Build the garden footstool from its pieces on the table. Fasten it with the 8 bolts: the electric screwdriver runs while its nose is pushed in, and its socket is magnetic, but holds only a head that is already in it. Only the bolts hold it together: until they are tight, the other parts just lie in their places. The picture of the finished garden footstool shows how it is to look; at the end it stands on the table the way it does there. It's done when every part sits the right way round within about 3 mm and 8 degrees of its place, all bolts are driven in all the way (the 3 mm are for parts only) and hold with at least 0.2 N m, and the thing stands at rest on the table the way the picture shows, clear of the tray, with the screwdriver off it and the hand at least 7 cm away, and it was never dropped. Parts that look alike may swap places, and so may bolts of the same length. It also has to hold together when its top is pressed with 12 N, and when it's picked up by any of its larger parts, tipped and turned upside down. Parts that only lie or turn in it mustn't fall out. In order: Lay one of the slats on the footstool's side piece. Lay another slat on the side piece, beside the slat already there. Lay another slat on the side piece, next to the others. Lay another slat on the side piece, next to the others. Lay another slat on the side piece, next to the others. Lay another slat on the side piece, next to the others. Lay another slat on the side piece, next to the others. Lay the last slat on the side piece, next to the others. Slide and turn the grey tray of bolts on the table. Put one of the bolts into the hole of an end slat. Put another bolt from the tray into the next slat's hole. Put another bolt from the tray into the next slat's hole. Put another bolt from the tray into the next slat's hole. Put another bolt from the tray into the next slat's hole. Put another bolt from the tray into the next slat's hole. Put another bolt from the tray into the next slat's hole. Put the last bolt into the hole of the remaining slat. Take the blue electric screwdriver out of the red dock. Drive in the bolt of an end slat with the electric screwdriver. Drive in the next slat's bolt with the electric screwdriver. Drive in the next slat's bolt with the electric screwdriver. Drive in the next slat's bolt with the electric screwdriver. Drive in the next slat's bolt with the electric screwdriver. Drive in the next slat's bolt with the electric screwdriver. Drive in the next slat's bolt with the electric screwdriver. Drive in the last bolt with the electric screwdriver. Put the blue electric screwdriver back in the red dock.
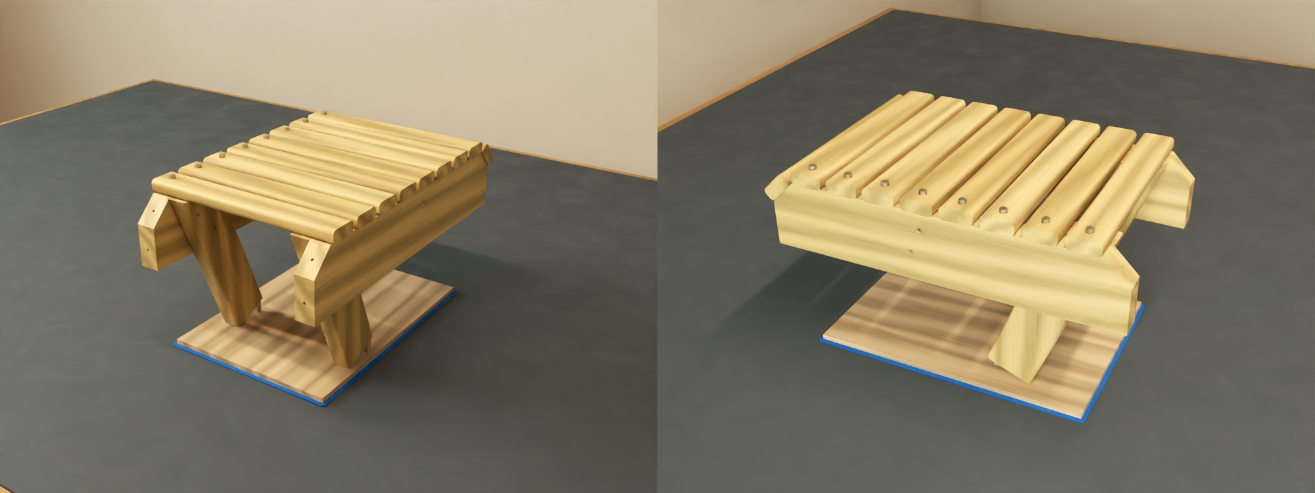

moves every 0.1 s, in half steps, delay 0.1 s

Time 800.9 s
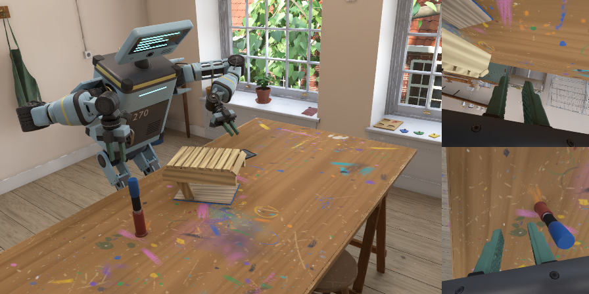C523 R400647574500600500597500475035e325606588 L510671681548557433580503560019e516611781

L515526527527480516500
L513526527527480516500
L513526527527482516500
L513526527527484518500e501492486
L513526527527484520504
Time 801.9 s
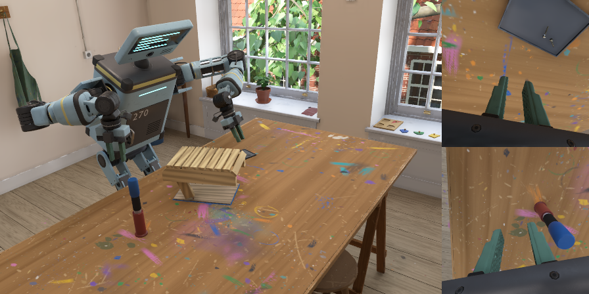C523 R400647574500600500597500475035e325606588 L517685696533593487560490580022e517603771

L506524522525492526503
L506524520525492526500
L506522520523494525495
L507520518523494527500
L507520518523494529500
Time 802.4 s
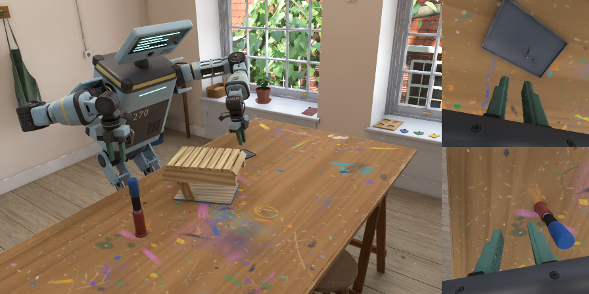C523 R400647574500600500597500475035e325606588 L519692701506599514557485581020e518606765

L507518516520496531500
L505518513518496530500
L506516511518498530500e500520467
L506516509518498530500
L505516507516498530500
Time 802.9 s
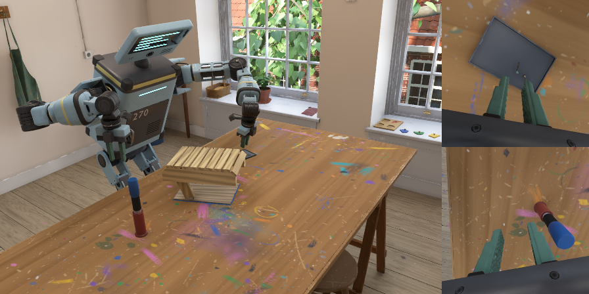C523 R400647574500600500597500475035e325605588 L521696704480594529559488580020e518612757

L504518509516498532500
L505516507514498533500
L505514505512498533500
L503516505510500531500
L501518504509500526500
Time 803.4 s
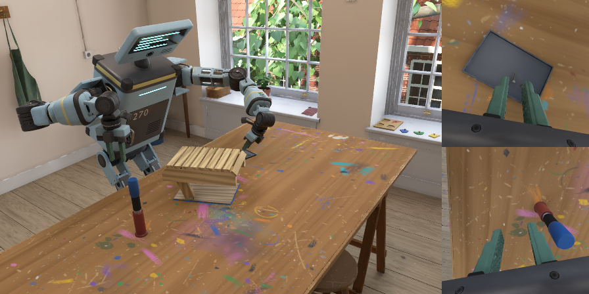C523 R400647574500600500597500475035e325605588 L522701706452578540560496580020e516624746

L499518504506500520500
L497516504504500513500
L495514503503500507500
L497510504
hold
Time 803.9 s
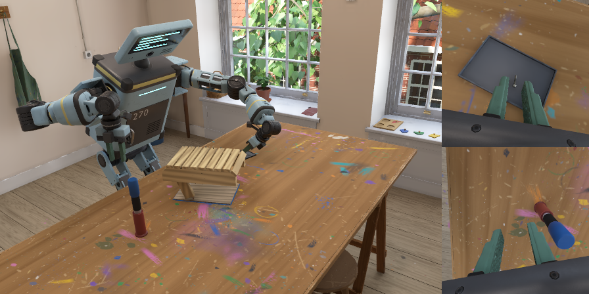C523 R400647574500600500597500475035e325605588 L521705707443571542560500580020e514631741

hold
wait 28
L500502500500500500490
L500506502
L498510502
L498510500e497500493
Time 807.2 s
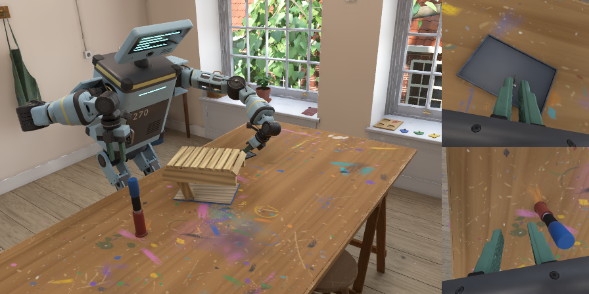C523 R400647574500600500597500475035e325605588 L521706707444571542560500580010e514631741

L498510500
L498510500
L500512502500502500500
L500512500
L500512500
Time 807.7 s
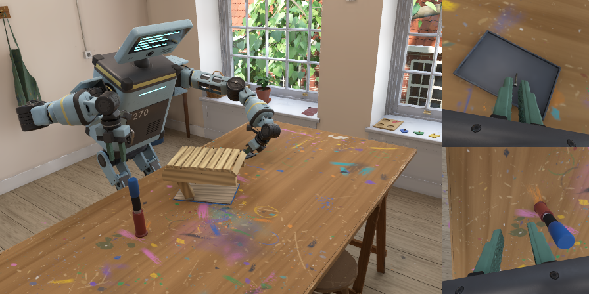C523 R400647574500600500597500475035e325605588 L521709707444571543561500579010e513632740

L500510500
L500508500
L500508500
L500506500
L500504500
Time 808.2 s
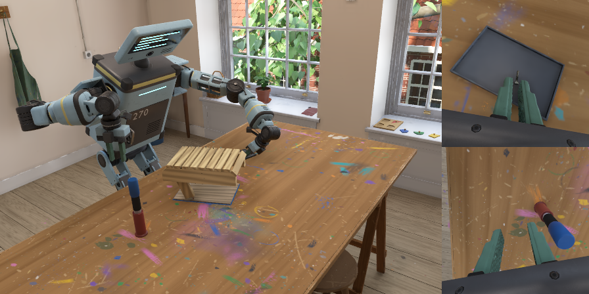C523 R400647574500600500597500475035e325605588 L521711707444571543561500579010e513634739

L500506500
L500500500
hold
hold
hold
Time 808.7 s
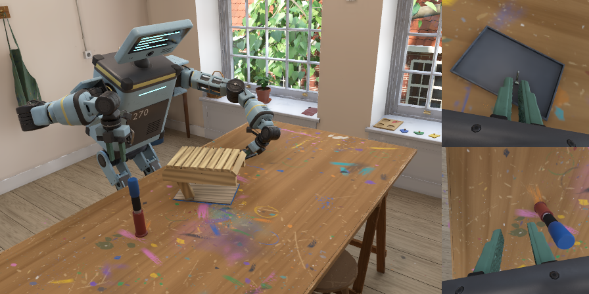C523 R400647574500600500597500475035e325605588 L521711707444571543561500579010e513634739

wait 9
L500498500
L498498502
L495500503
L495500503
L495498505
L493498505
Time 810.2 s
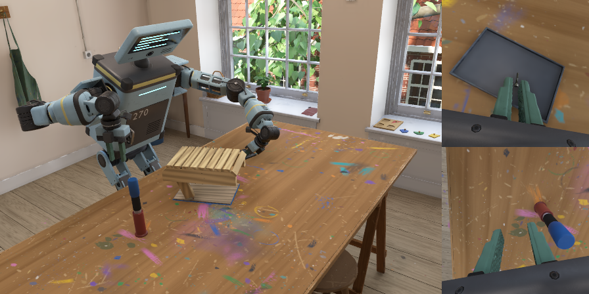C523 R400647574500600500597500475035e325605588 L520711708444571543561500579010e514633741

L493500505
L495502503
L497502504
hold
L500502500
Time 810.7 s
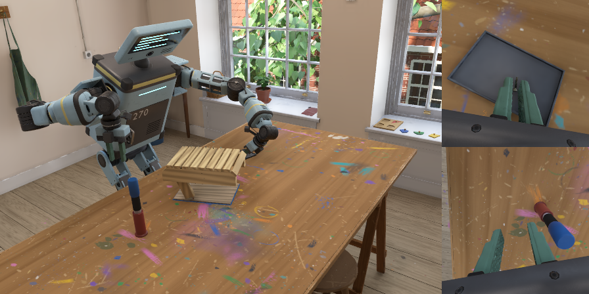C523 R400647574500600500597500475035e325605588 L518711709444571543561500579010e514633742

L500502500
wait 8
L500502500500500500490
hold
hold
hold
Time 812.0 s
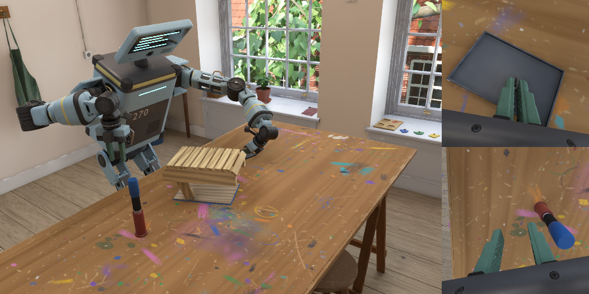C523 R400647574500600500597500475035e325605588 L518711709444571543561500579006e514633742

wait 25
L500500500
L500494502
L500486500498502500500
L500476498494504499500
L499466494491506496500
L498456489485508493500
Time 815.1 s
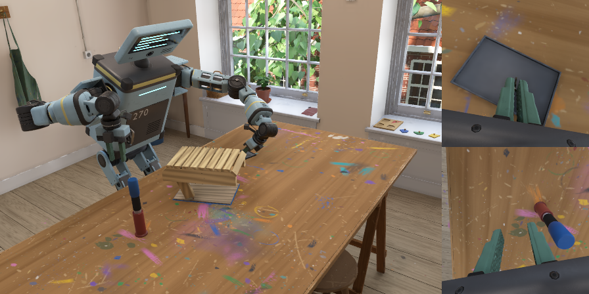C523 R400647574500600500597500475035e325605588 L518705708447575541564503577006e516629746

L499450485479512492500
L497450477473516491500e510450533
L494450468471518490500
L492446460472518488500
L489442451472516488500
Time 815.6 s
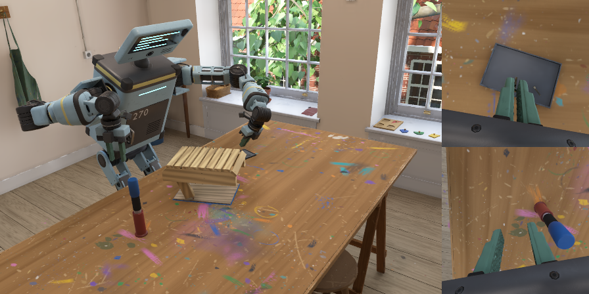C523 R400647574500600500597500475035e325605588 L517692701460587529575513565006e518616754

L487440444472516488500
L484440438471518490500
L483442431469518490500e497466493
L483446431470518488500
L482446429470518488500
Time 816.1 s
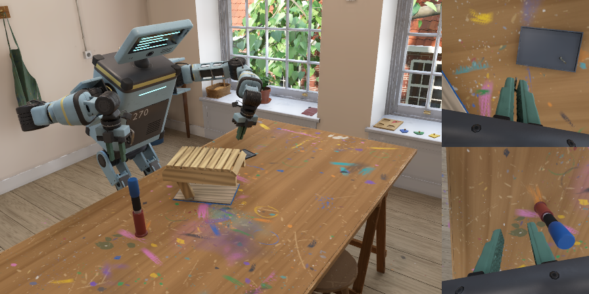C523 R400647574500600500597500475035e325605588 L513675684473596508586520546006e518607754

L482448429470518488500
L484452429472518488500
L482454427472518488500e494480480
L482460427469518490500
L479464431469518490500
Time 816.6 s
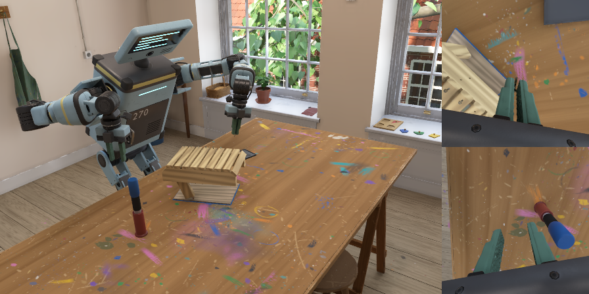C523 R400647574500600500597500475035e325605588 L507661662484597482595519523006e516602749

L480472437470516488500
L484474440470518488500e498494489
Re500502500 L485482444470518488500
L486490450470516488500
L489494453468518487500
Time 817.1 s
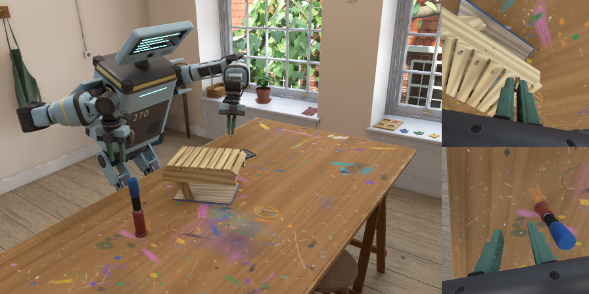C523 R400646574501600500597499475035e325605588 L503655647490591459599512504006e515601746

L491516464471518490500
L494516470471516490500
L494522478475514491500
L496526487481512492500
L500526492487508493500
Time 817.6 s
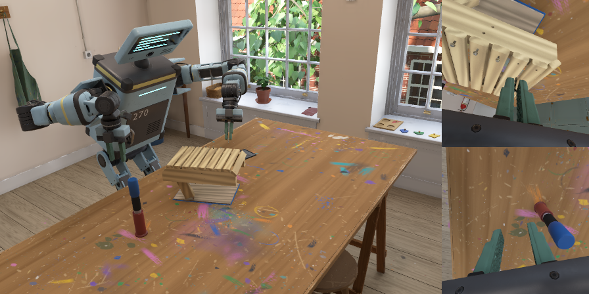C523 R400647574500600500597500475035e325605588 L501661640491579439599501486006e517609749

L499522496
L500512498498500500500
L500506500
hold
hold
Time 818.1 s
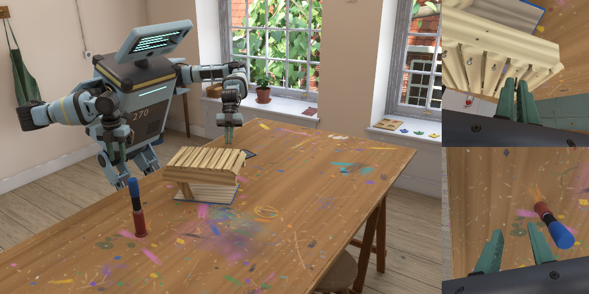C523 R400647574500600500597500475035e325605588 L501664639491578438599500486006e517611749

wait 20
L500502500
L500504502
L500506502
L498506500
L498508500
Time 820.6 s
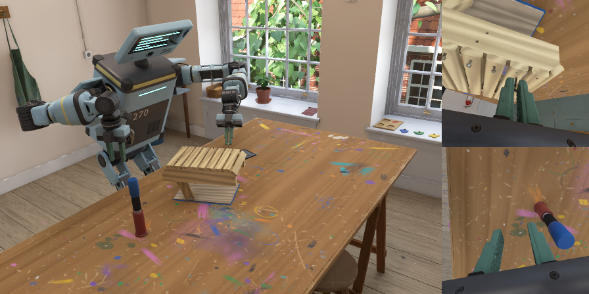C523 R400647574500600500597500475035e325605588 L500665640491578438599500486006e517612749

L500508500
L500506502
L500504502
L500504500
L500504500
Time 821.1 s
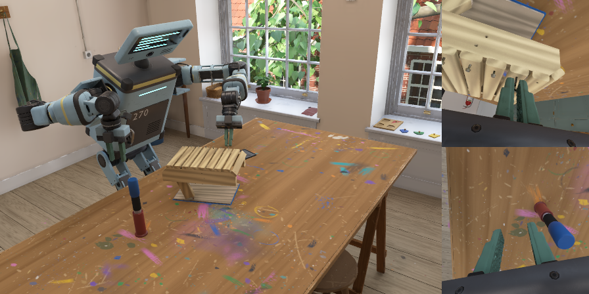C523 R400647574500600500597500475035e325605588 L500667640491578438599500486006e517613749

hold
L500504500
hold
L500504500
hold
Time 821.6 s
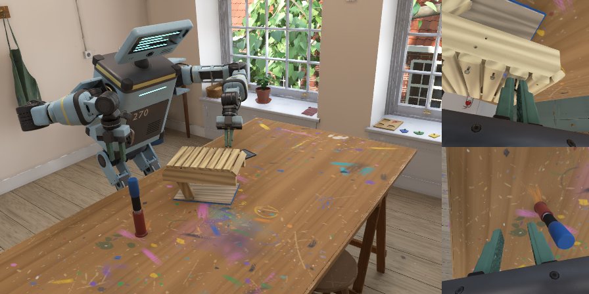C523 R400647574500600500597500475035e325605588 L500667640491578438599500486006e517613749

hold
hold
hold
hold
hold
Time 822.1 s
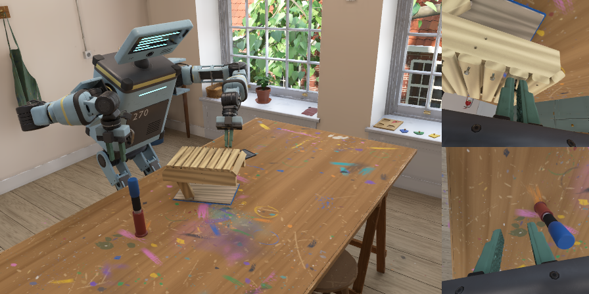C523 R400647574500600500597500475035e325605588 L500667640491578438599500486006e517613749

hold
hold
hold
hold
hold
